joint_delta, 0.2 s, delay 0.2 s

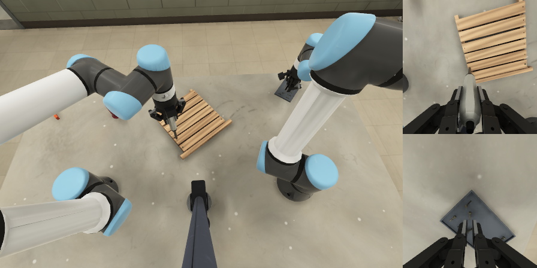R joints -25 16 121 136 90 58, 556 -506 49, 0 0 -100, 99 11 0, 9. L joints 35 -14 120 106 90 58, 287 93 230, 0 -1 -100, 38 -93 1, 27. Camera -97 -3 844, 45 -2 -89, -5 -100 0

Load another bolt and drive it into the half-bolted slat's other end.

R500513506519500505501 L503499504503500503490
